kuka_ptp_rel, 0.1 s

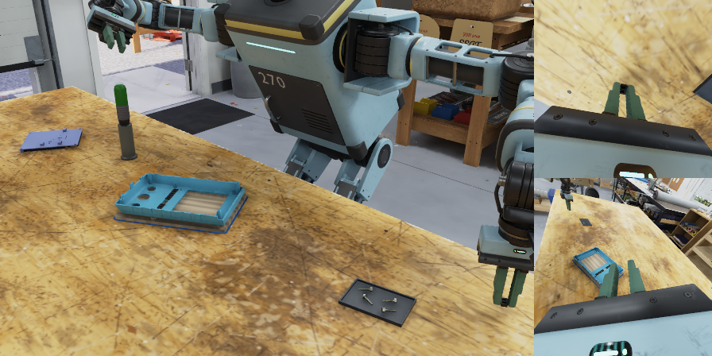R joints 113 85 -68 124 137 -42 110, 461 -240 336, 40 85 -34, 86 -21 47, 18. L joints 121 97 -108 78 -87 74 9, 332 713 32, 0 0 -100, 47 -88 0, 12. Torso joints 362. Base. Camera 1108 933 597, -63 -64 -44, -71 71 -1

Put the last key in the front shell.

L: PTP_REL {A1 0.09, A2 0.71, A3 1.67, A4 3.58, A5 -1.08, A6 1.64, A7 3.02}
L: GRIP(0.0)
